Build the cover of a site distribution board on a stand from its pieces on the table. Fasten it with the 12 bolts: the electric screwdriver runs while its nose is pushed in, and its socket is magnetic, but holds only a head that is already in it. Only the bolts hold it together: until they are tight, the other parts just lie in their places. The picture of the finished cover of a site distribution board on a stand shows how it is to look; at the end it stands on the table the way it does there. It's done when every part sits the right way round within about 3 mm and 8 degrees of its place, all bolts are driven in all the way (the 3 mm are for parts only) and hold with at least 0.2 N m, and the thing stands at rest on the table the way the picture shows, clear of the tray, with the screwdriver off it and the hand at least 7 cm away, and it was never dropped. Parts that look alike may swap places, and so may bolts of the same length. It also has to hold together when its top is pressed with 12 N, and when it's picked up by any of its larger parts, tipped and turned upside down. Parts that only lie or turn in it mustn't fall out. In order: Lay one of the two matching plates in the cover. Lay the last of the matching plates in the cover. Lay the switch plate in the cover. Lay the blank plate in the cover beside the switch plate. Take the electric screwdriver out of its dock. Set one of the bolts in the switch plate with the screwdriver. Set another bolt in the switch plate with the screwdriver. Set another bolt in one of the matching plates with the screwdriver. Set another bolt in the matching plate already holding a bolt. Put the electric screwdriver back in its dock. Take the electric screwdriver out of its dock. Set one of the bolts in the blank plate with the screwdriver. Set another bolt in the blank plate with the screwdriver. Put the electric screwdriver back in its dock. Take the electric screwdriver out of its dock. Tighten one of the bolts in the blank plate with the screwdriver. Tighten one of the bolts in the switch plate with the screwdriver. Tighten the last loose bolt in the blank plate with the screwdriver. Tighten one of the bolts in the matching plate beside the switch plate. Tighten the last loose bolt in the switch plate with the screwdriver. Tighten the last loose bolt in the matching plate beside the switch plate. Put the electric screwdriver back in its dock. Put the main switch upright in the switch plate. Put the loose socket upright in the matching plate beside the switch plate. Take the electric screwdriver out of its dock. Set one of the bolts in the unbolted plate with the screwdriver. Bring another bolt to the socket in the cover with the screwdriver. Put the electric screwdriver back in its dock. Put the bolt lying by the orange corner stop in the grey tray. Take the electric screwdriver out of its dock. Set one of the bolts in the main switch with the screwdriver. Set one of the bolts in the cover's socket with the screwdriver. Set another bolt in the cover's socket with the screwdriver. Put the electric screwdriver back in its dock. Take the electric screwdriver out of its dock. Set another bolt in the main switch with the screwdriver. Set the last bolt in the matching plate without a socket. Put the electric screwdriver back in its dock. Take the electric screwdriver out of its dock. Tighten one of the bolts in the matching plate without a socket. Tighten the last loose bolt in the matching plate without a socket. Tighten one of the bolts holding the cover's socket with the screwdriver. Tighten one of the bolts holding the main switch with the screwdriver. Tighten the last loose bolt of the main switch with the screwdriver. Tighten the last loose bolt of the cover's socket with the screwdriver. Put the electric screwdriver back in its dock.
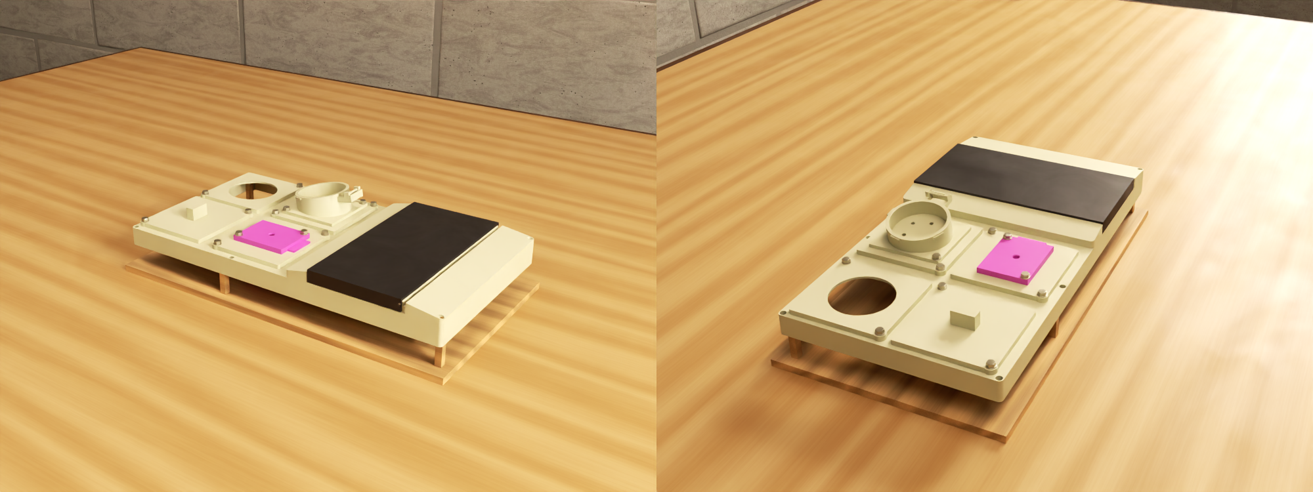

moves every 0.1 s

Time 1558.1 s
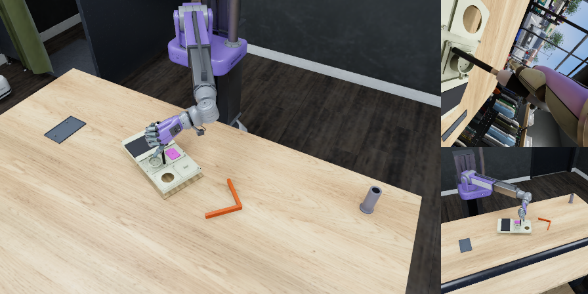C545 R436709472410528534466505406000t565595579i521542585m505535581r489533577l473539574e486690507

hold
R500500501
hold
R501499501
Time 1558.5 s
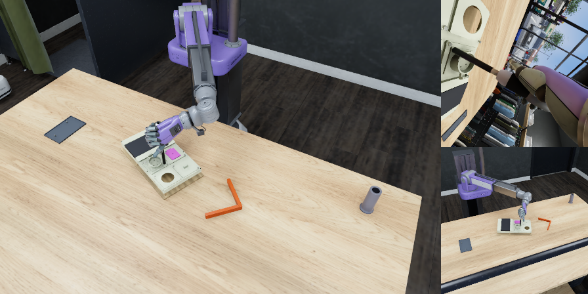C545 R436709472410528534466505406000t565595579i521542585m505535581r489533577l473539573e486690507

R502499505497500502500
R505499509493500504500
R507499513490500505500
R507500514489500506500
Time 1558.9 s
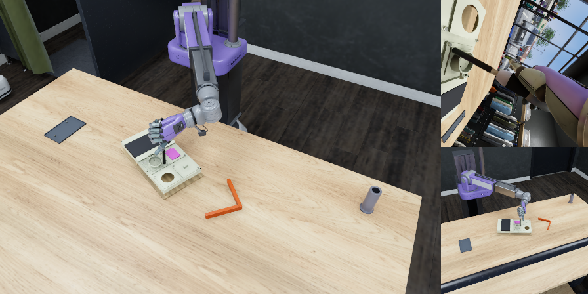C545 R438709476409526531466493406000t565595579i521542586m505535581r489533577l473539573e489692511

R505500510492500504500
hold
hold
R500500501
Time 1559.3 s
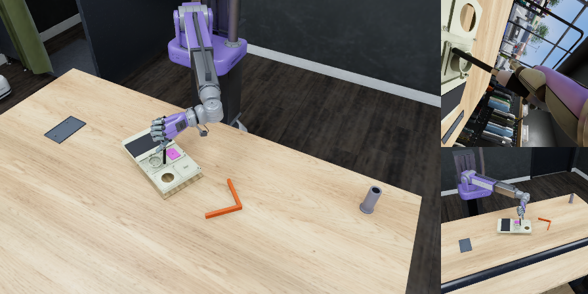C545 R439709477408525530466488407000t565595579i521542586m505535581r489533577l473539573e490695514

hold
R502501505496500502500
R506502512490500505500
R509502516487500507500
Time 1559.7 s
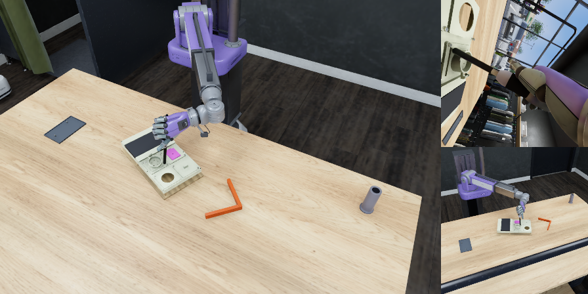C545 R441709480407524528467478408000t565595579i521542586m505535581r489533577l473539573e491697517

R509503516487500508500
R506502511490500506500
hold
R499499502
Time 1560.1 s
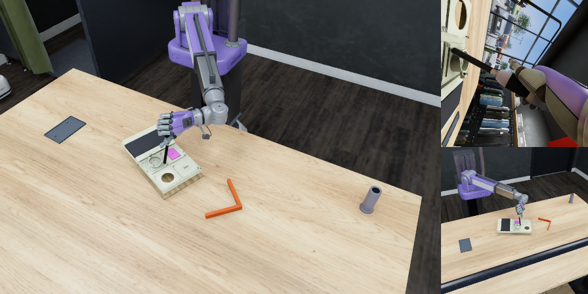C545 R443710483405520525469466411000t566595579i521542586m505535581r489533577l473539573e494703522

R499498502
R499497502
hold
hold
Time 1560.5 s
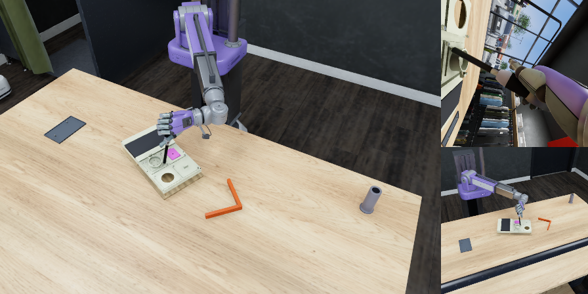C545 R443709484405520525469466411000t566595579i521542586m505535581r489533577l473539573e494703522

hold
hold
hold
hold
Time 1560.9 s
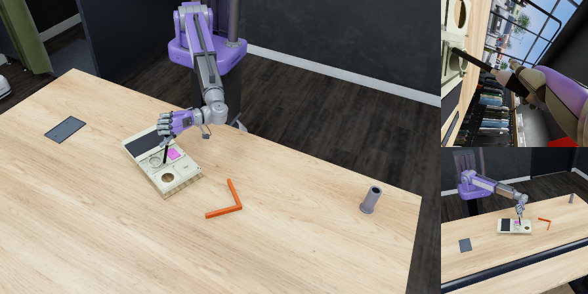C545 R443709484405520525469466411000t566595579i521542586m505535581r489533577l473539573e494703522

hold
hold
hold
hold
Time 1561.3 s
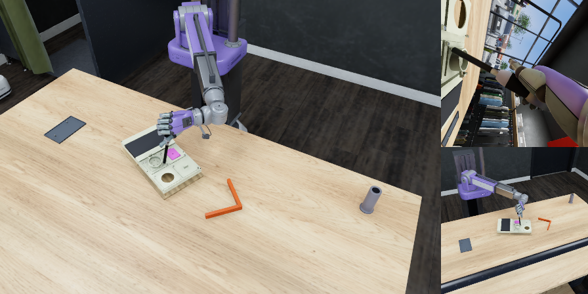C545 R443709484405520525469466411000t566595579i521542586m505535581r489533577l473539573e494703522

hold
hold
hold
hold
hold
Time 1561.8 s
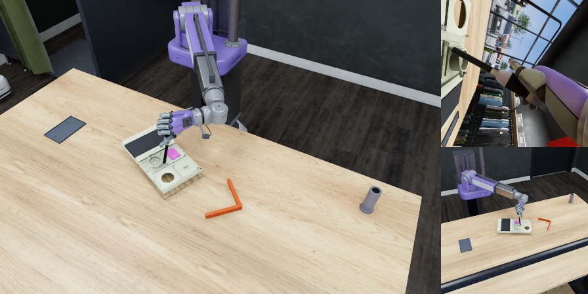C545 R443709484405520525469466411000t566595579i521542586m505535581r489533577l473539573e494703522

hold
hold
hold
hold
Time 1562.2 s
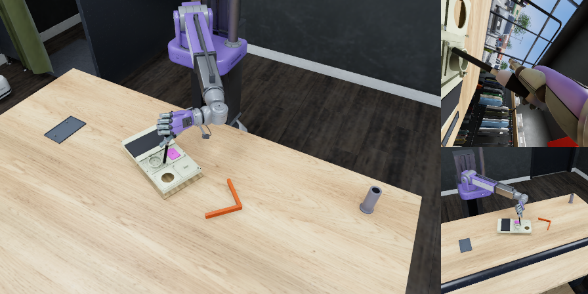C545 R443709484405520525469466411000t566595579i521542586m505535581r489533577l473539573e494703522

hold
hold
hold
hold
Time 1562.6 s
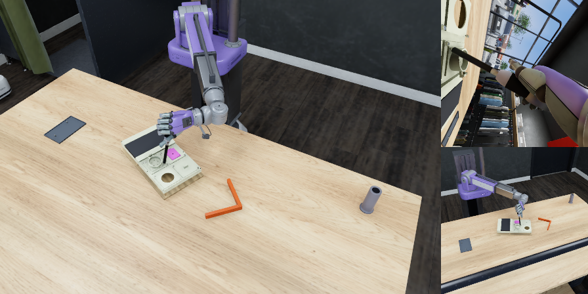C545 R443709484405520525469466411000t566595579i521542585m505535581r489533577l473539573e494703522

hold
hold
hold
hold
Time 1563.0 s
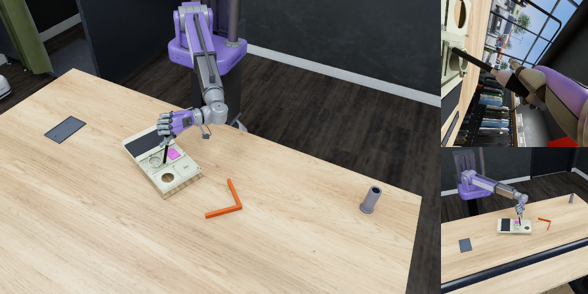C545 R443709484405520525469466411000t566595579i521542585m505535581r489533577l473539573e494703522

hold
hold
hold
hold
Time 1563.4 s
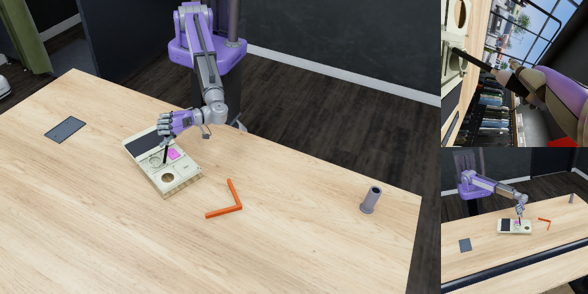C545 R443709484405520525469466411000t566595579i521542585m505535581r489533577l473539573e494703522

hold
hold
hold
hold
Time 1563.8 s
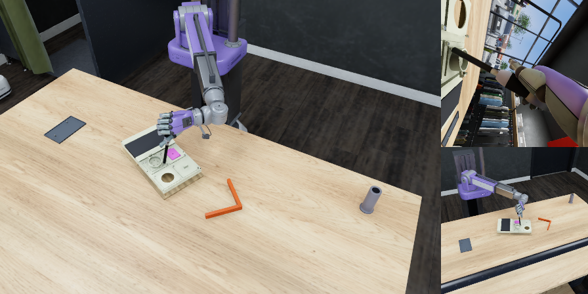C545 R443709484405520525469466411000t566595579i521542585m505535581r489533577l473539573e494703522

R500498501
R500496502
R500493502
R501487502
